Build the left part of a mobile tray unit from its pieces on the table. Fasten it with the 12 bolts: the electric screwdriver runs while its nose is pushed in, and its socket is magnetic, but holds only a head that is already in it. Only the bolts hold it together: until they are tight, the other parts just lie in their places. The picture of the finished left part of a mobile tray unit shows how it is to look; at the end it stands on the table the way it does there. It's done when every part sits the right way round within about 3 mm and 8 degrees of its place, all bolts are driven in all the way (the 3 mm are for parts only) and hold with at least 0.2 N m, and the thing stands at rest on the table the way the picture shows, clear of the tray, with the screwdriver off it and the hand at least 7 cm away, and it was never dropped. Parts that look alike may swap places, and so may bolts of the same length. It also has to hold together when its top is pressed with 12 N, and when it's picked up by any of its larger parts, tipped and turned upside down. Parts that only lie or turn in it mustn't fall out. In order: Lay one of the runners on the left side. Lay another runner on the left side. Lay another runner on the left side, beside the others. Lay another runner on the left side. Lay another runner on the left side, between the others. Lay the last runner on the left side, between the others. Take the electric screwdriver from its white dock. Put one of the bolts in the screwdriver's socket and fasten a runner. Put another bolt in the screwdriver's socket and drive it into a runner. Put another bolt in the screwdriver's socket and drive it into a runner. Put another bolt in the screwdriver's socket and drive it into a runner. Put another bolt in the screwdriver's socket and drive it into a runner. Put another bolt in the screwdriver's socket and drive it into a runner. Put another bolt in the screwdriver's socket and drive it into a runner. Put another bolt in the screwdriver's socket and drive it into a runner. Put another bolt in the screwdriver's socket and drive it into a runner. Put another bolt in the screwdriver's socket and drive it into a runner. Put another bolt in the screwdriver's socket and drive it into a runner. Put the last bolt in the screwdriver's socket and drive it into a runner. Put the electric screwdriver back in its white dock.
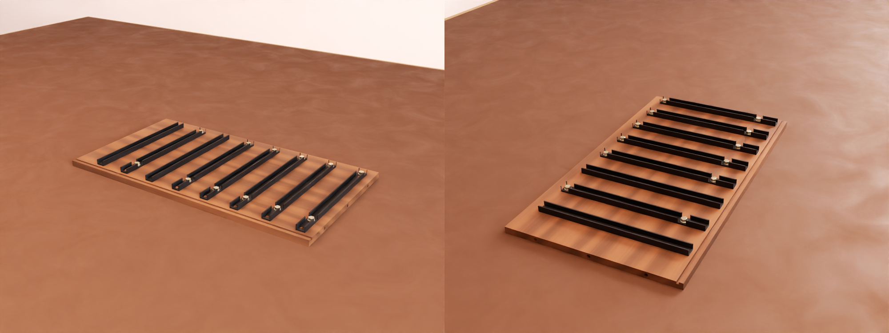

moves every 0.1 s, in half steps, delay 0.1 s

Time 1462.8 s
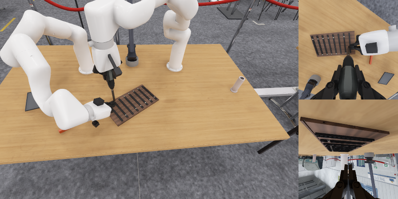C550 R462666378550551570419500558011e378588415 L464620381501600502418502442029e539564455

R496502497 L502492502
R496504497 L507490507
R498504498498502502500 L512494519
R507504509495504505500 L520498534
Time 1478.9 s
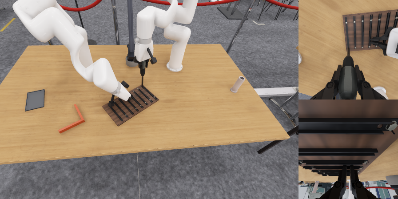C550 R482683408543583537435500576008e392564432 L501645435500600501418500442029e565551515

hold
L502512504
L502512504
hold
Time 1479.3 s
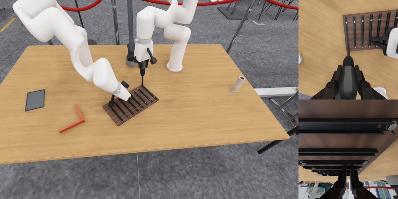C550 R482683408543583537435500576008e392564432 L501645435500600501418500442029e564551514

L502512504
hold
hold
hold
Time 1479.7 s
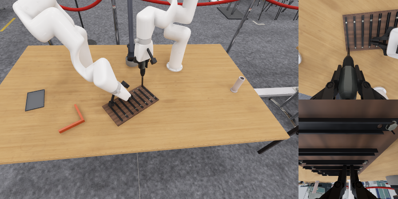C550 R482683408543583537435500576008e392564432 L501645435500600501418500442029e564551514

hold
hold
hold
hold
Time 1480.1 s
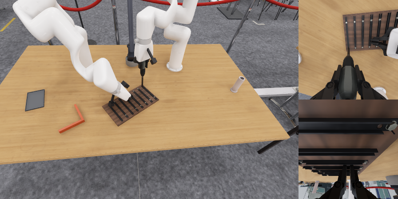C550 R482683408543583537435500576008e392564432 L501645435500600501419500442029e564551514

hold
hold
hold
hold
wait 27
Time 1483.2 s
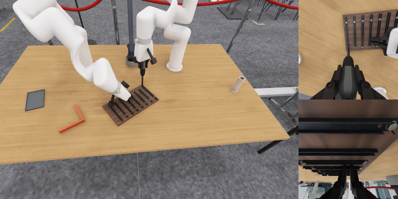C550 R482683408543583537435500576008e392564432 L501645435500600501418500442029e564551514

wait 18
L502510504
L502508504
L502502504
L502492502
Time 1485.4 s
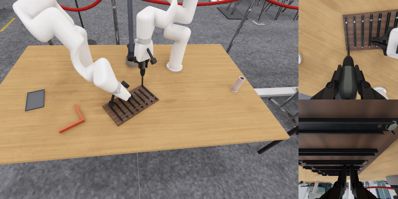C550 R482683408543583537435500576008e392564432 L501645435500600501418500442029e564551514

L504482499
L505464495
L513450492
R498506502 L533446490
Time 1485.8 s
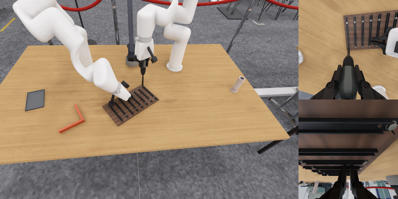C550 R482683408543583537435500576008e392564432 L502640434500600501418501442029e565552516

R498502500 L557448487
R498492500 L576450480
R496478497498500502500 L591452474
R492460487495500505500 L601454473
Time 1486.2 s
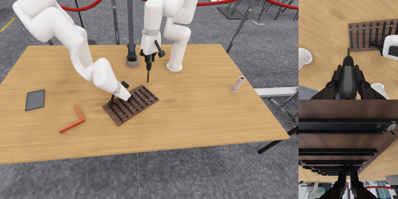C550 R481682408543583537435500576008e392563433 L514629431500600501418501442029e568554523

R481452478493500509540 L604452475
R467446466490500513540 L606452478
R454446457484500518540 L606456480
R441446449481500525540e535462584 L608462480
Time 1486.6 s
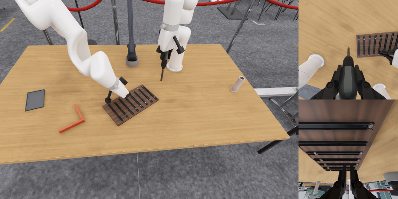C550 R476672403536588530435500576010e394555446 L536620426500600502418501442029e569556528

R431448446479500527537 L607466482
R425448447477498529500 L607468486
R415452450476500529500 L612468490
R413458469479500527500 L610470492
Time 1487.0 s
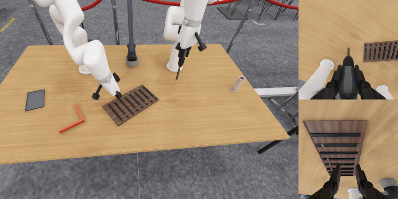C550 R462661392518597515435500576045e404550465 L559613423500600502418501442029e568557528

R405464482481500525500e560500595 L610472492e504494487
R404468492484500520500 L610478492
R404474502490500513500 L612482494
R405482516495500509500e529514567 L609484502
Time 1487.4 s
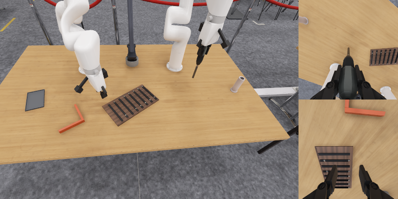C550 R442654388503600502436500577050e416551484 L582608422500600502418501442029e569555525

R410488524 L606482509
R422490524 L608482510
R440494520 L610486512
R461496513 L606490513
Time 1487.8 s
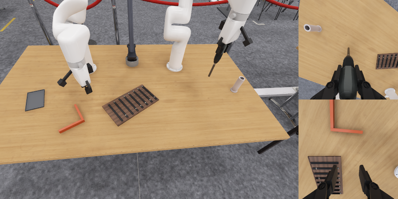C550 R424651393500600500436500576050e420553493 L605605423500600502418501442029e569553521

R479498507e497502510 L609492516
R492498503 L607496519
L608496523
L610498524
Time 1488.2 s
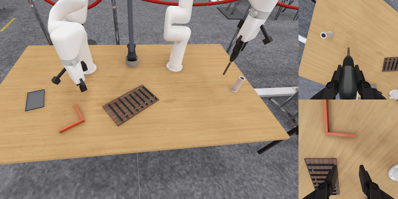C550 R420651394500600500436500576050e420554495 L628604427500600502418501442029e570551513

L606500523
L604506523
L596510522
L579518520
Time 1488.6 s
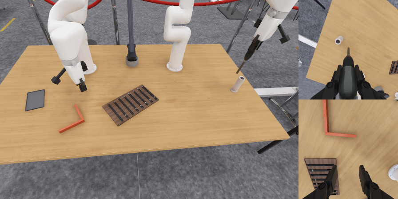C550 R420650394500600500436500576050e420554495 L651605432500600502418501442029e572549500

L556528513
L533542506
L517556504
L504564503
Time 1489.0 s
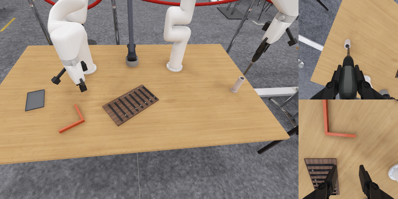C550 R420650394500600501436500576050e420554494 L661612435500600502418501442029e573549493

L501568504
L498580502
L498586502
L498580502
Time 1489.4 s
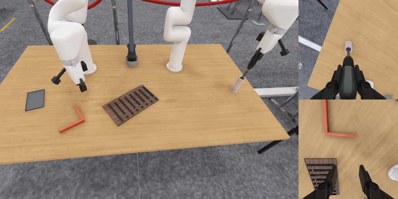C550 R420650394500600501436500576050e420554494 L662628435500600502418501442029e574549491

L501566504
L498544502
L498526500
L498508498
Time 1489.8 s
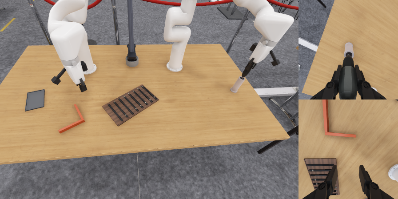C550 R420651394500600501436500576050e420554494 L662640436500600502418501442029e574550487

hold
hold
hold
hold
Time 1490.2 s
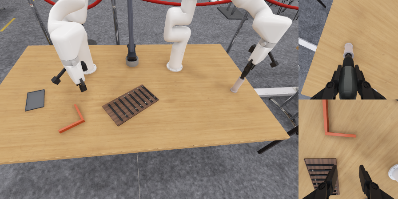C550 R420650394500600501436500576050e420554494 L662641436500600502418501442029e574550487

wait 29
L502502500
L502508498
L502512498
L502514498
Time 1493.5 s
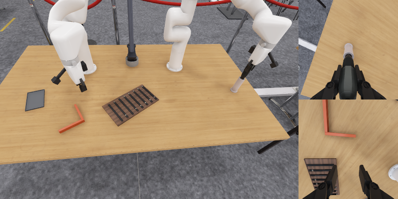C550 R420650394500600501436500576050e420554494 L662643435500600502418501442029e574550486

L500510498
L500506500
L500502500
hold
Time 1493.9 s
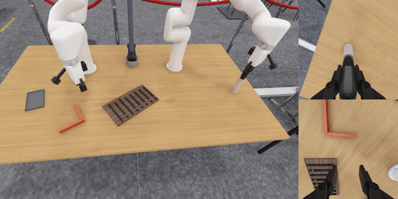C550 R420650394500600501436500576050e420554494 L662645435500600502418501442029e574550485

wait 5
L500498500500500500530
L500500500
hold
hold
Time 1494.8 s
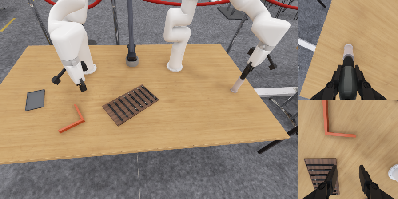C550 R420651394500600501436500576050e420554494 L662645435500600502418501442036e574550485

hold
hold
hold
L500498500
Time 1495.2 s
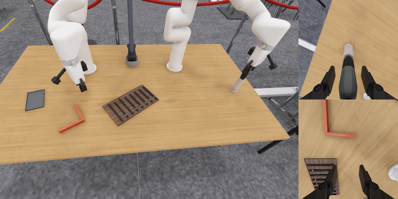C550 R420651394500600501436500576050e420554494 L662645435500600502418501442060e574550485

L500492500
L500480500
L500466498
L500454498
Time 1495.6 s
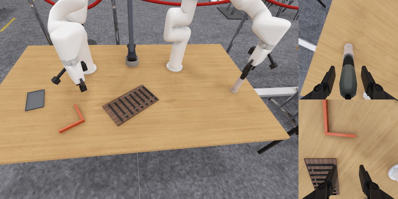C550 R420651394500600501436500576050e420554494 L662642435500600502418501442059e574550487

L500444498
L500436500
L498434496
L496442499
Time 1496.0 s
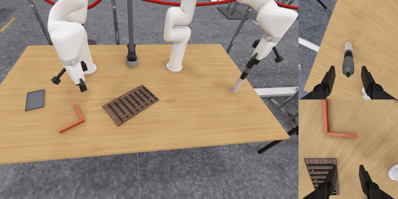C550 R420651394500600501436500576050e420554494 L662630435500600502418501442059e573549492

L498450500
L500464502
L500478500
L500490500
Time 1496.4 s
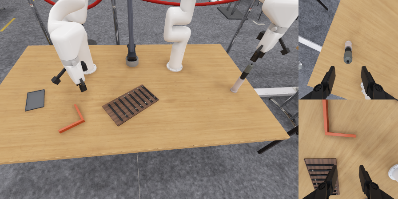C550 R420651394500600501436500576050e420554494 L662621435500600502418501442059e573549493

hold
hold
hold
hold
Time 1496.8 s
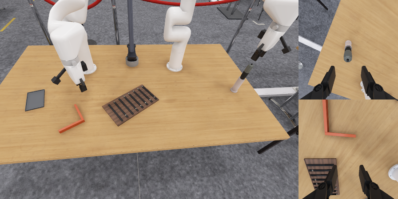C550 R420650394500600501436500576050e420554494 L662620435500600502418501442059e573549493

hold
hold
hold
hold
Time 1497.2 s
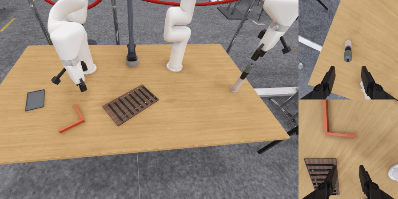C550 R420651394500600501436500576050e420554494 L662620435500600502418501442059e573549493

hold
hold
hold
hold
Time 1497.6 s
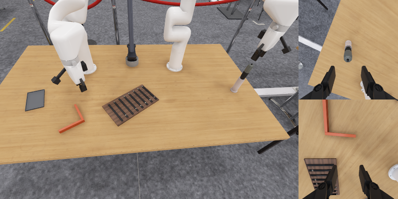C550 R420651394500600501436500576050e420554494 L662620435500600502418501442059e573549493

done
